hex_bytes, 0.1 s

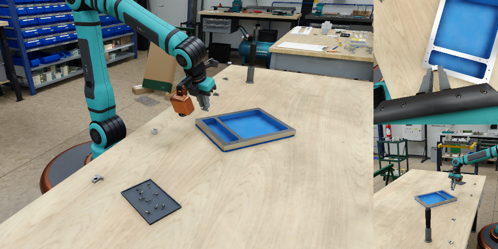R 68 408 997, 25 92 31, 78 0 -63, 14. Base. Camera 518, 0 44 90, 100 0 0

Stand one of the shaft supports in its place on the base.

8457FC84A7A987C8A9FFB800800800
